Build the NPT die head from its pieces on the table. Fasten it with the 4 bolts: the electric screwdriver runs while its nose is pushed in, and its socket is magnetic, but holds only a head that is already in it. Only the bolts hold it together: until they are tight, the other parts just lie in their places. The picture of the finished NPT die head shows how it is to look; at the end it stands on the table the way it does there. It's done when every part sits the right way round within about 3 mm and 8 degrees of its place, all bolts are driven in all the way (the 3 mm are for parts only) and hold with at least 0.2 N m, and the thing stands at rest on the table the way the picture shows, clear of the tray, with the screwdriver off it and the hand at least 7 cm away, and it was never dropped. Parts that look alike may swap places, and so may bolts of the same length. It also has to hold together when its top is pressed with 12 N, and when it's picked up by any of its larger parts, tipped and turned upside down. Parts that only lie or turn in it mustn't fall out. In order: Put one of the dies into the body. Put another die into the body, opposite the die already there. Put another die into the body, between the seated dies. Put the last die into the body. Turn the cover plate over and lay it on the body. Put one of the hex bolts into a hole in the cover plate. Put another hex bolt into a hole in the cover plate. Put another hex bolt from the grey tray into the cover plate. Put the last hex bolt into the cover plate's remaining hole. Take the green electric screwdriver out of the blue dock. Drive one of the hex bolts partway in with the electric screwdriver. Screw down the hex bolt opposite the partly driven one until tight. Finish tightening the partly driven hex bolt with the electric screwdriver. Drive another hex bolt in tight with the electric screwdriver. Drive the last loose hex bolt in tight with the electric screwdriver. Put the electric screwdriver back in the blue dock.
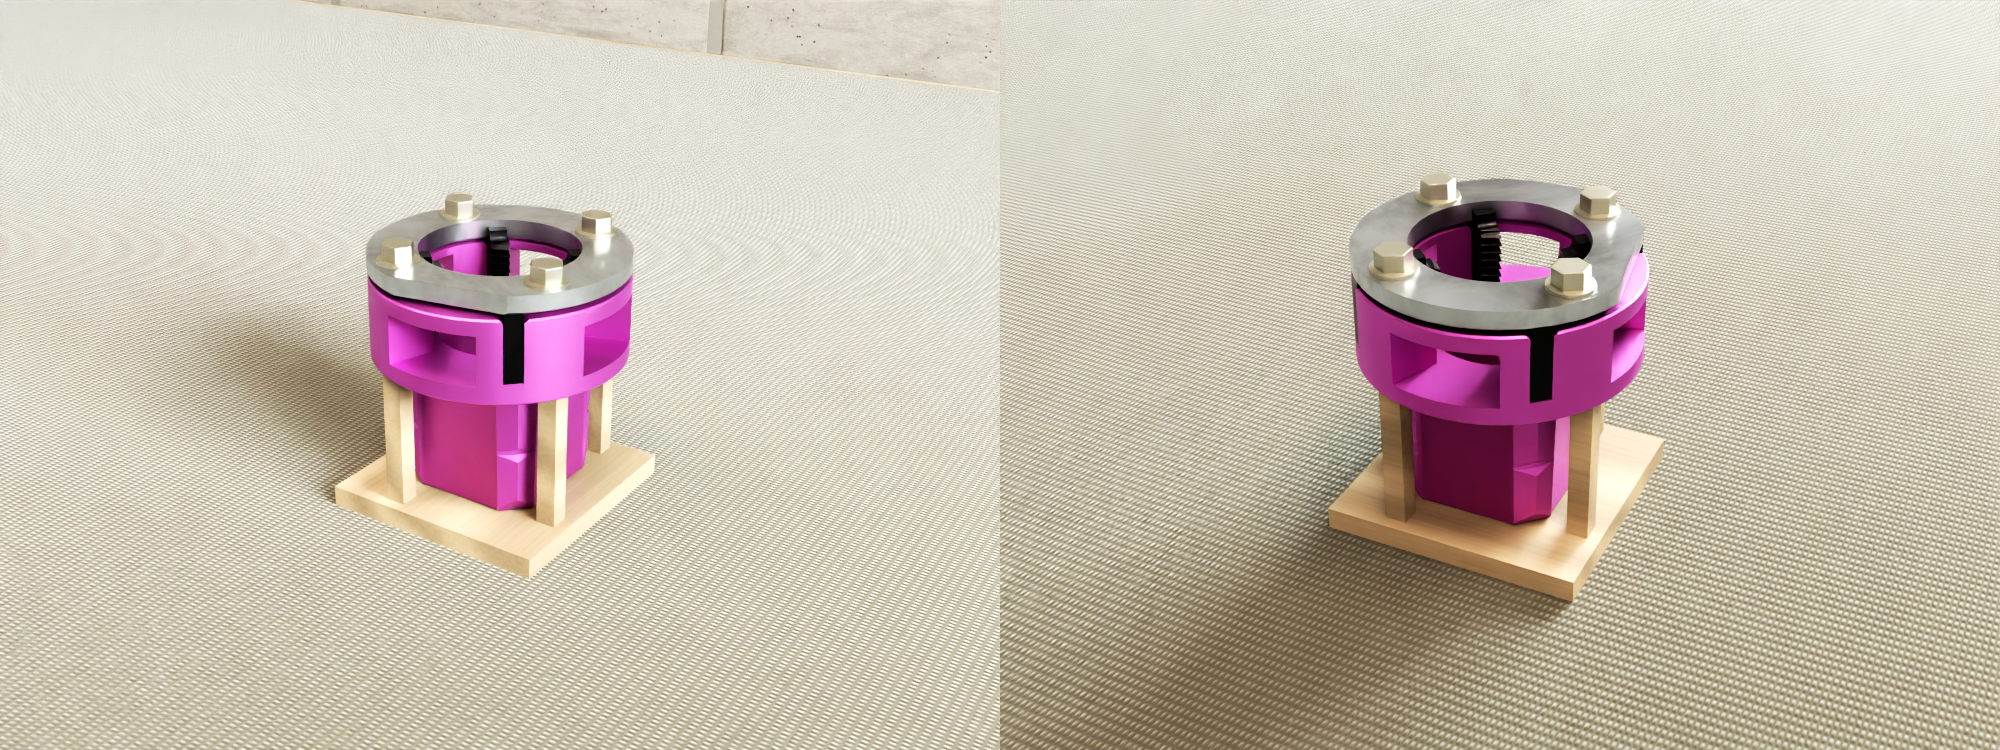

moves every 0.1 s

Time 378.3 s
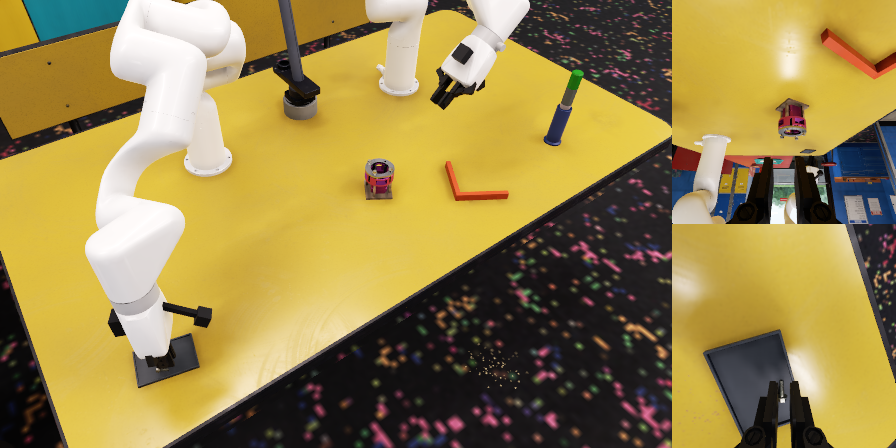C546 R421714372509599488514486402010e432607474 L561679531442571459558500419019e547584636

R501511498
R499504500499500500500
R499501500
hold
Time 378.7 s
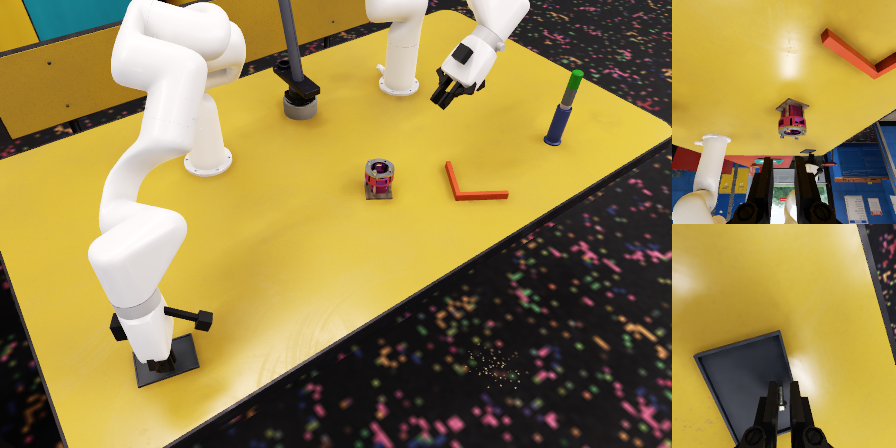C546 R421716372509599487514486402010e432608472 L561679531442571459558500419019e547584636

hold
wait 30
R500501500
R500502501
R500504501
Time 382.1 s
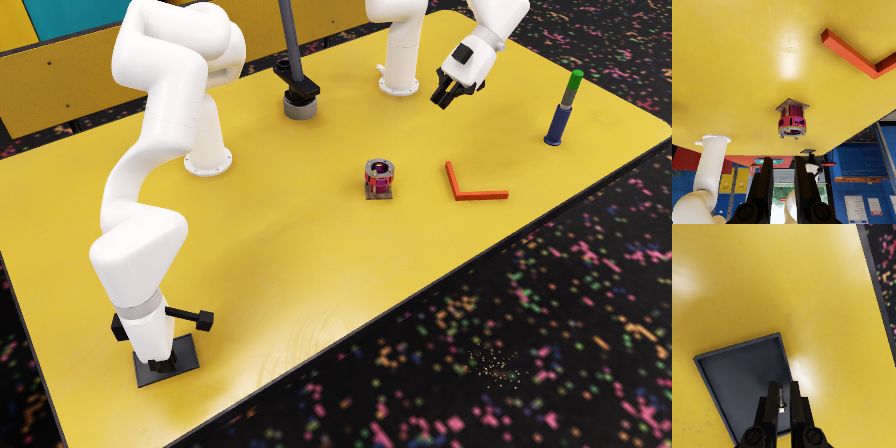C546 R421716372509599487514486402010e432608472 L561679531442571459558500419019e547584636

R500505501
R500505500
R500505500
R499505500
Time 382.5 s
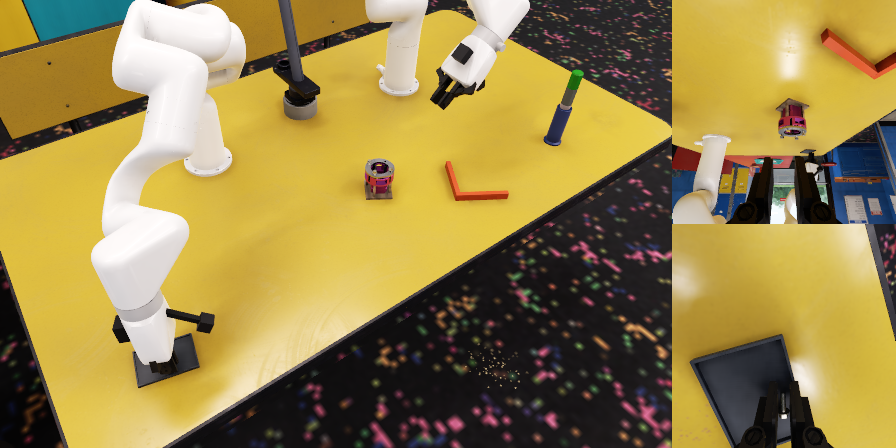C546 R421718372509599487514486402010e432609472 L561679531442571459558500419019e547584636

R500505500
hold
hold
R500500500
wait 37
R500500500500500500495
